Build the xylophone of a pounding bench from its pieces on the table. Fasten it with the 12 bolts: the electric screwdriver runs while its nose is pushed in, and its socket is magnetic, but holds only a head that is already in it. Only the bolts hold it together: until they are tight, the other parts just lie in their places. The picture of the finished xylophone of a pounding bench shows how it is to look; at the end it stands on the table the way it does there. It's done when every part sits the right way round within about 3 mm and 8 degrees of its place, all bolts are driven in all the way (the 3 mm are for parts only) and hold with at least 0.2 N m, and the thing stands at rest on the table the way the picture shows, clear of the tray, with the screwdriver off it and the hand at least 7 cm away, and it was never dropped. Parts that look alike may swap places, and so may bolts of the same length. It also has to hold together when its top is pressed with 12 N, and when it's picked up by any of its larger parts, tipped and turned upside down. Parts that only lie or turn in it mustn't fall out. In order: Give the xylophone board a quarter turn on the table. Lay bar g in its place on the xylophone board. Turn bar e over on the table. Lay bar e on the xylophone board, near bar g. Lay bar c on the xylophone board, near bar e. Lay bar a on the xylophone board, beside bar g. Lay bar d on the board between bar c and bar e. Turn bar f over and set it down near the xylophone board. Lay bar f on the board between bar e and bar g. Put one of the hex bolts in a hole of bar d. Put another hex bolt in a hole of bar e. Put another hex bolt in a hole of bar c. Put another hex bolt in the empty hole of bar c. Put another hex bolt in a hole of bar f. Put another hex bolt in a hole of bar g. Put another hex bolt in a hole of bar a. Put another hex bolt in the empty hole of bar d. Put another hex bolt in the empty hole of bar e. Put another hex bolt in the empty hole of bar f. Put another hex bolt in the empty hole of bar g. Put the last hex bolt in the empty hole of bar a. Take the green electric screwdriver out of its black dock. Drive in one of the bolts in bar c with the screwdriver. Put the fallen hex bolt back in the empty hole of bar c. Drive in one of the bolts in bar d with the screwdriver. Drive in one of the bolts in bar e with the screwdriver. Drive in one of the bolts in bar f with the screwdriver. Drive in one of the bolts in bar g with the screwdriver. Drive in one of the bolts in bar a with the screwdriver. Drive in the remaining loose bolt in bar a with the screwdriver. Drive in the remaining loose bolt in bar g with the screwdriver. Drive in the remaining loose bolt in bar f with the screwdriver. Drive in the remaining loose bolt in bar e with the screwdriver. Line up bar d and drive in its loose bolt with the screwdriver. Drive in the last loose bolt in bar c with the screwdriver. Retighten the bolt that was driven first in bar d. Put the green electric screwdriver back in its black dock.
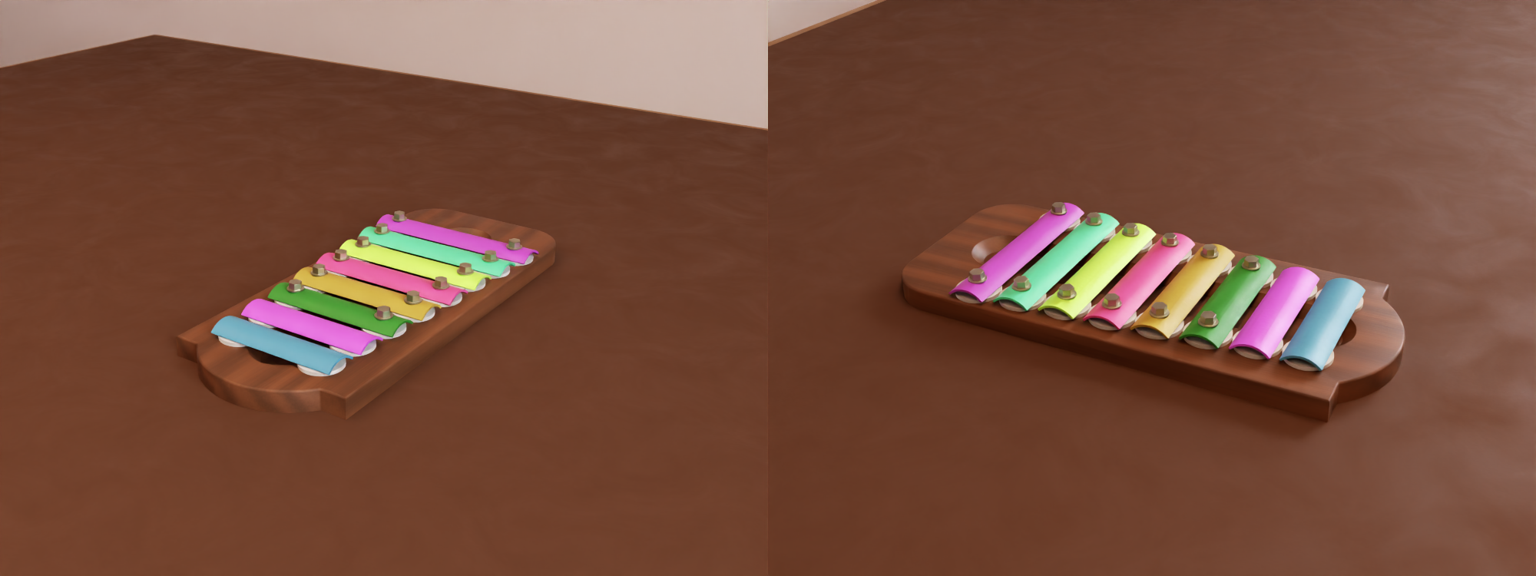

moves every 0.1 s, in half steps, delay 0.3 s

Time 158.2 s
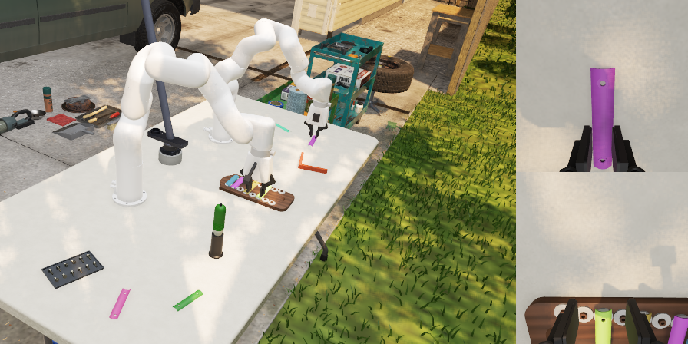C529 R526732625501600500409500541045e437615620 L599742789500600500595500469019e521621752

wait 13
L501506502
L501514502
L500520500
L502520499
L501516502
L501512502
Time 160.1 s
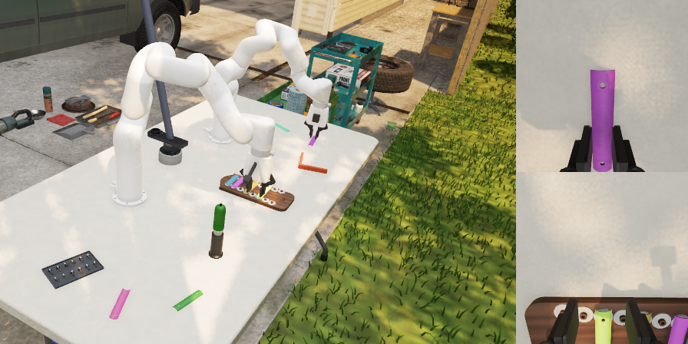C529 R526732625501600500409500541045e437615620 L599744789500600500595500469019e522622752

L500508500
L499506498
L493506493
L485506484
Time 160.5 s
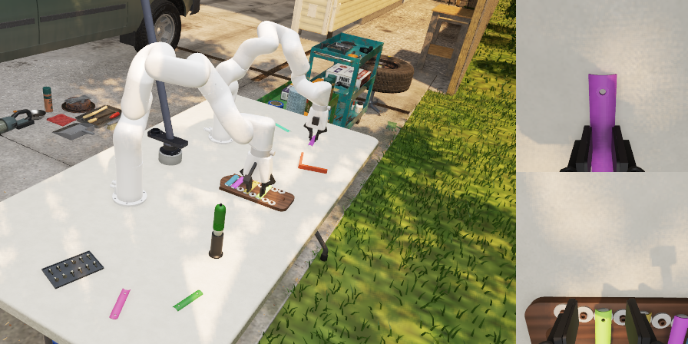C529 R526732625501600500409500541045e437615620 L599747789500600500595500469019e525623751

L472506468
L461504456500502500500
L451504448501504502500
L447504446
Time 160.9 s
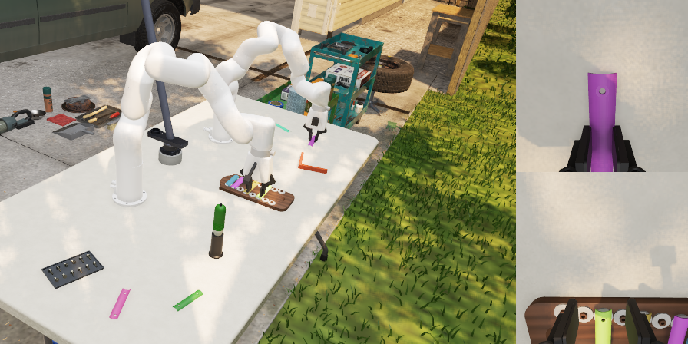C529 R526732625501600500409500541045e437615620 L599747788501600500595499470019e524623751

L444504441498502501500
L446506440498502501500
L443506439
L443506439499502503500
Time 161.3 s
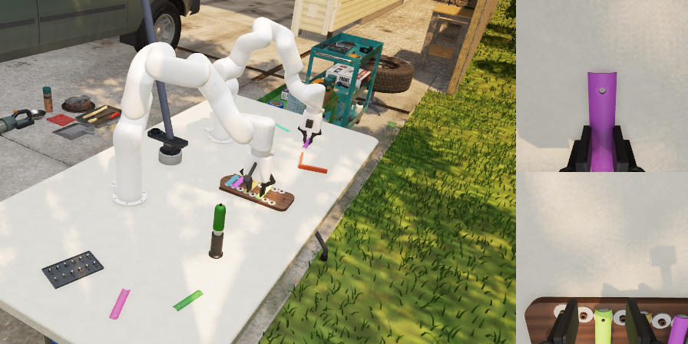C529 R526732625500600500409500541045e437615620 L590747779501600501595499468019e516619751

L442506438
L447506439501502502500
L448506436
L450506432
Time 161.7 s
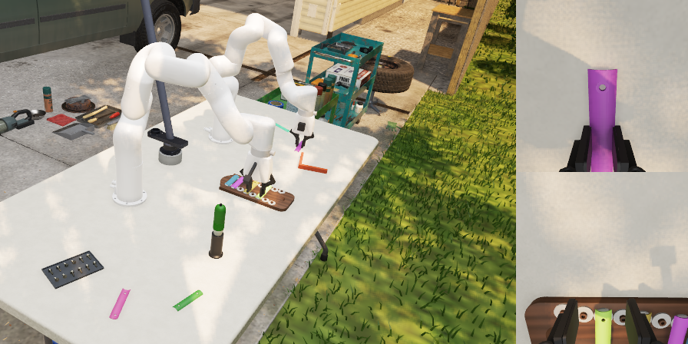C529 R526732625500600500409500541045e437615620 L580747767501600500594499467019e507614754

L455504429
L460504428
L465504425
L470504422
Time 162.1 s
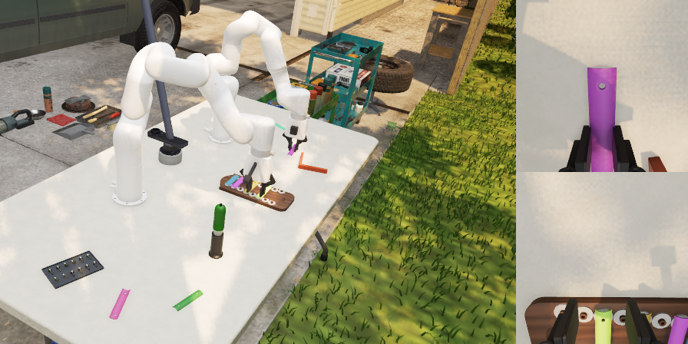C529 R526732625500600500409500541045e437615620 L571747754501600500594499467020e500612758

L473504420
L476504425498502501500
L477504419
L479504418
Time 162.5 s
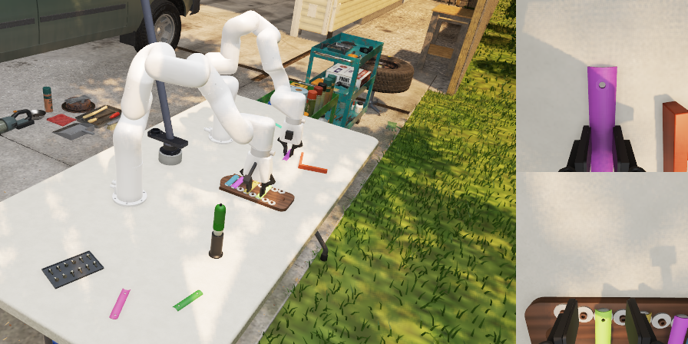C529 R526732625500600500409500541045e437615620 L564747739501600500594499467020e497611759

L480504420
L482504423
L482504423e493510454
L481504421
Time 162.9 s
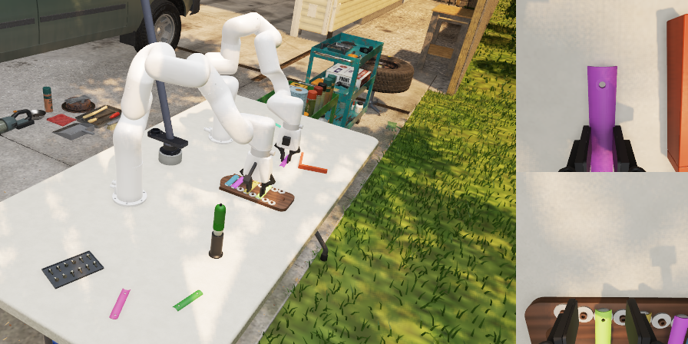C529 R526732625500600500409500541045e437615620 L561747723501600500594499466020e497612754

L480504420
L482504423
L481504428
L482504437
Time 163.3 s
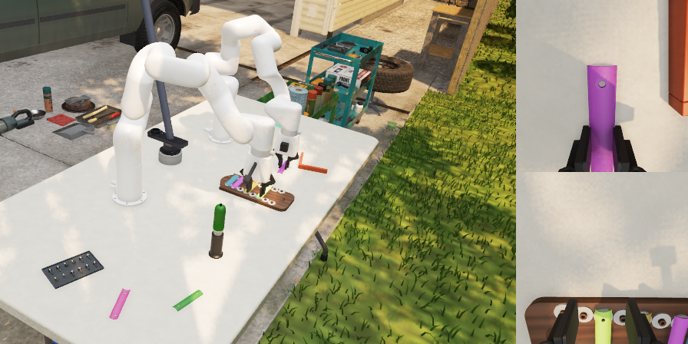C529 R526732625501600500409500541045e437615620 L558748707501600500594499466020e496613746

L487504451501502502500
L488504464500502500505
L491502479
L495500489498502501514
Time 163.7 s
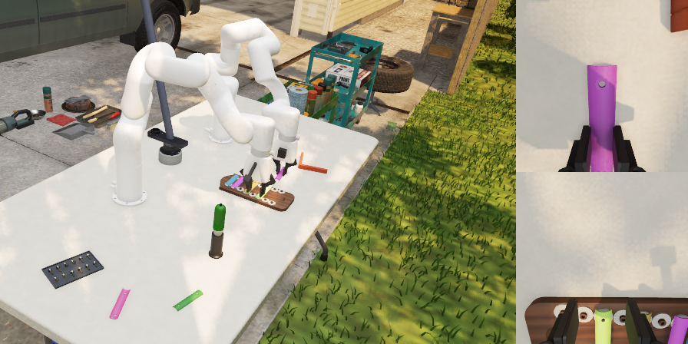C529 R526732625500600500409500541045e437615620 L555748693501600500594499466020e495616739

L501490497
L503478501500500500509
L499470498
L500472500
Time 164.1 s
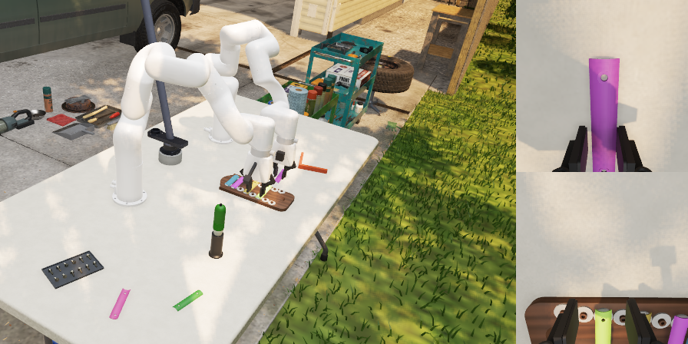C529 R526732625501600500409500541045e437615620 L553748688500600500594500465031e494616736

L498482501
hold
hold
hold
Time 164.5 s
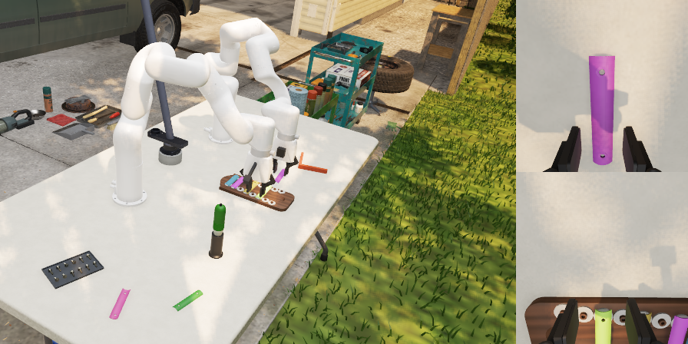C529 R526732625501600500409500541045e437615620 L554742688501600500594499465040e494615741

hold
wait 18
R503502508 L501492502
R510502522 L501480502
R520504544500498500503 L505470511
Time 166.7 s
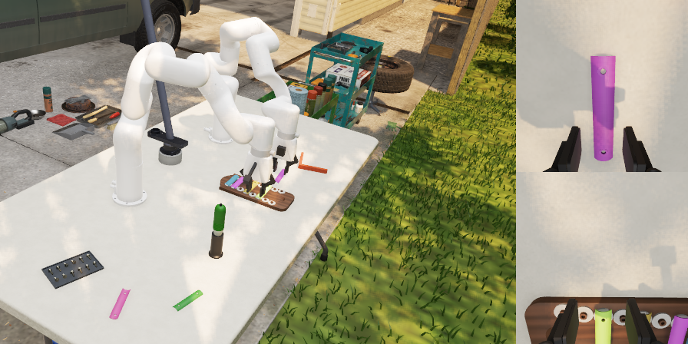C529 R526732625501600500409500541045e437615620 L553742688500600500594500465040e494614742

R532504563500496500500 L511472531
R539506580500494500497 L522478555
R541508588500494500500 L529492572501498502500
R541508588500496500493 L530500578
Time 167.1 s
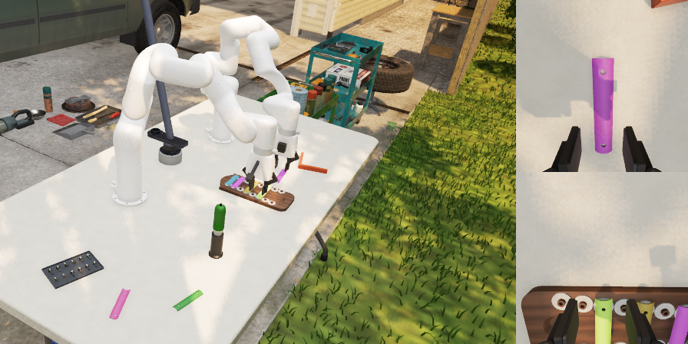C529 R529733632501600500409500541045e439616621 L554737690501600500594499465040e493613746

R545508593500496500500 L531506583
R542506592500494500500 L524512566
R541510588500494500500 L515528541
R535514575 L504534509
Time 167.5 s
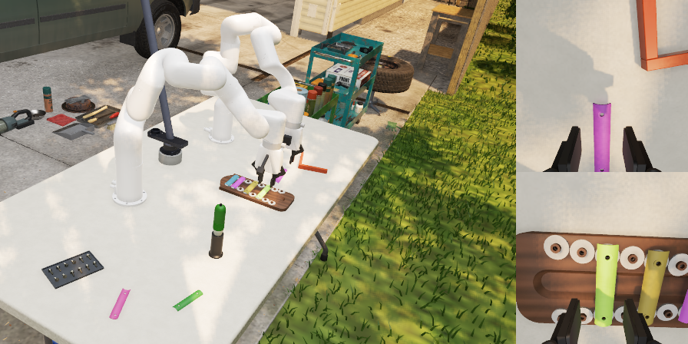C529 R538735650500600500407500537042e448621626 L560736704500600500594500466040e494611755

R527526559500498500500 L499534498
R516532535500498500503 L498520494
R509534518 L499510496
R505524511
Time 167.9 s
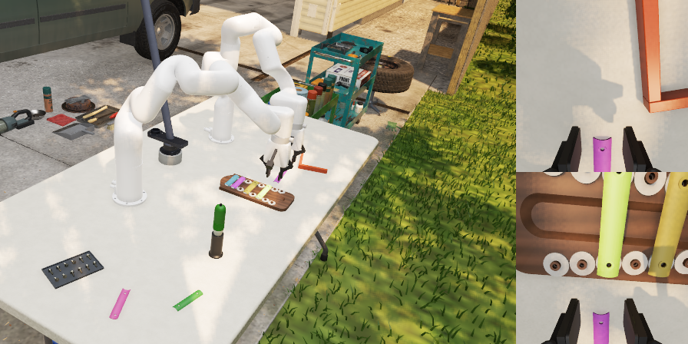C529 R546737667500600500406499534041e457628632 L562741712500600500594500466040e496612754

R501510504501500497495
R500502500
hold
R500500500500500500506
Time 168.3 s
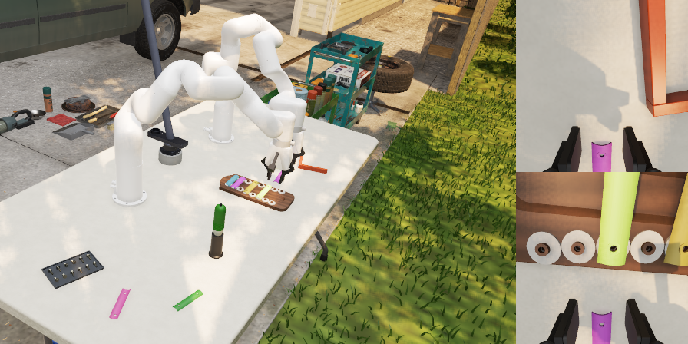C529 R548743671500600500406499533044e461633635 L562743711500600500594500466040e496612750

Re504500492
hold
hold
hold
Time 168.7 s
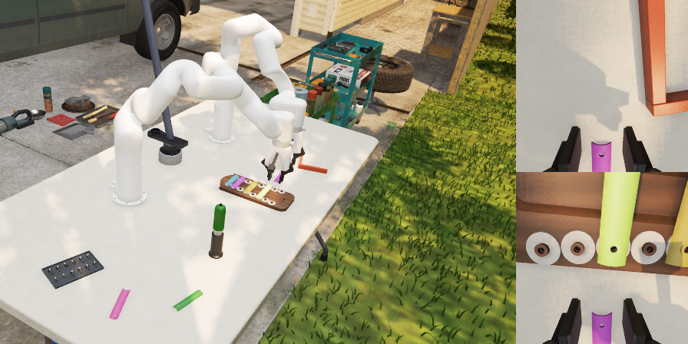C529 R548743671500600500406500533040e461633635 L562743711500600500594500466040e496612750

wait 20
R500500500500500500467 L500500500500500500468
R500504500 L499502498
R500506500 L499506498
R500512500 L499510498
R501512502 L500512500
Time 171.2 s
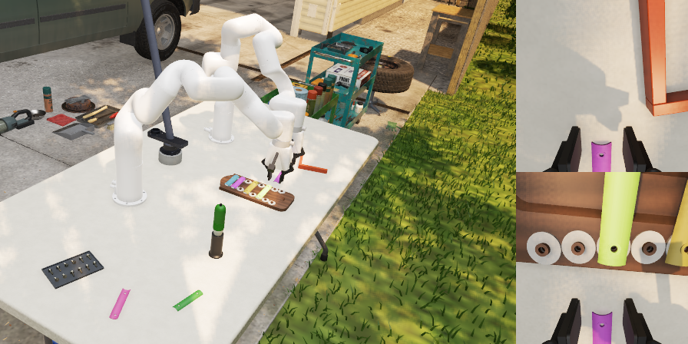C529 R548743671500600500406500533040e461633634 L562743711500600500594500466040e496612750

R501514502 L499512498
R501512502 L499512498
R499510503 L499510498
R499510503 L499508498
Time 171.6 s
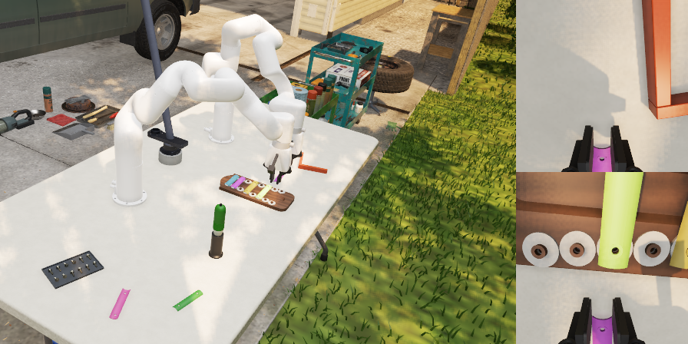C529 R548745671500600500406500534015e462634634 L562745711500600500594500466012e497613748

R501506504 L499506496
R501506504 L498506494
R502502506 L498502494
R503502508 L497500492
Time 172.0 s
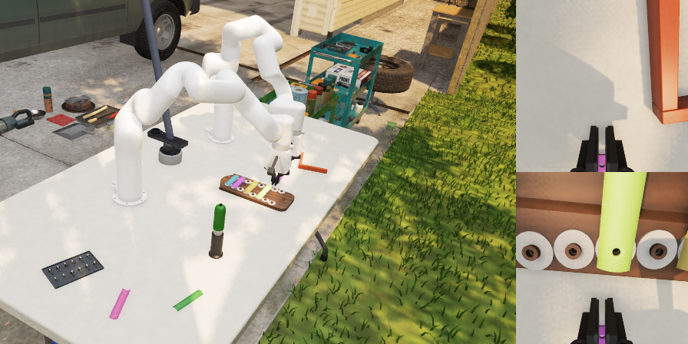C529 R548747672500600500406500533005e463635635 L562747710500600500594500466006e497614745

R504502509 L496500491
R502502511 L497500488
R503502512
hold
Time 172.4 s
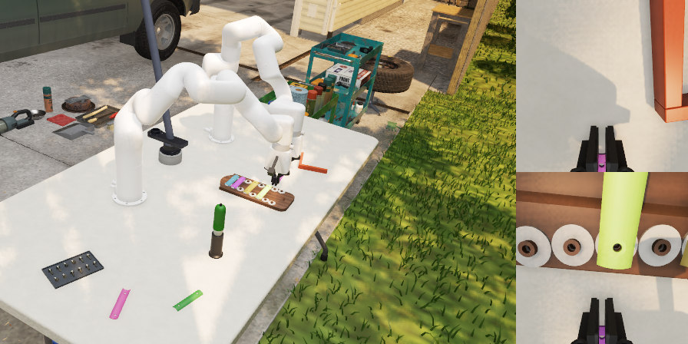C529 R548748672500600500406500534005e463635635 L562748709500600500594500466006e497614744

R503502512502500499500
hold
hold
hold
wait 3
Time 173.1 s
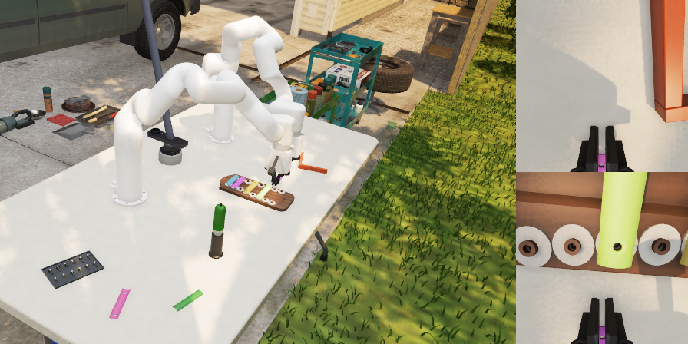C529 R548748672500600499406500534005e464636636 L562748709500600501594500466006e497614744

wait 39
R503496512 L495494489
R503486512 L495482489
R502470511 L496468486
R504454509 L496460483
R501460494503500498500 L495464470
R497474473503502498500 L493476450496504501500
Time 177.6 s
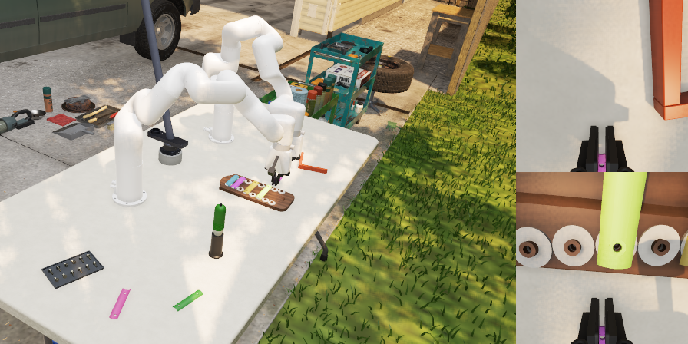C529 R548748672499600499406499534005e463636636 L561746709500600501594500466006e497614745

R493486454 L491488429
R493490442503502498500 L490494416498506501500e491512451
R492492433503504501500 L487494405
R491492432 L487496405497506499500
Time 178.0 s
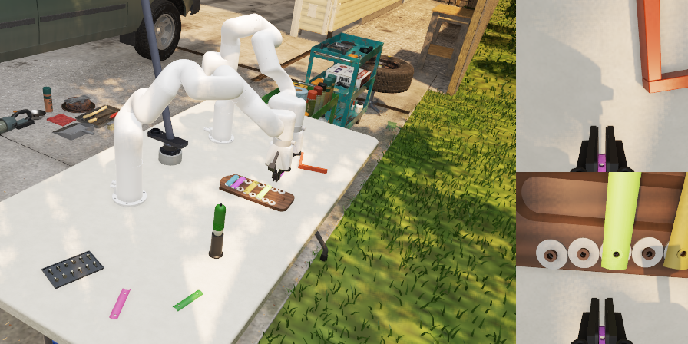C529 R548741668500600499406500535005e460632633 L561740705500600501594500466006e495612750

R491492432503502498500 L487496405497506499500
R491494432503504498500 L486496406497506499500
R491494432502504499500 L487496405497506499500
R492494433 L488496410498506501500
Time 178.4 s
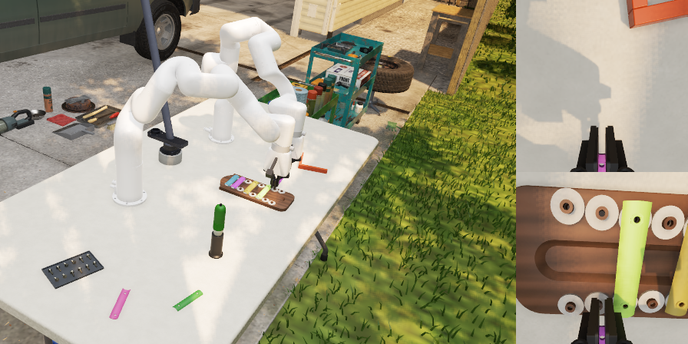C529 R546740652499600499407499537005e457628628 L560740689500600501593500464006e494615740

R491496436502502499500 L487496412
R492494445 L487496420497504499500
R493498461502502499500 L490500437497504499500
R497502473 L491504451
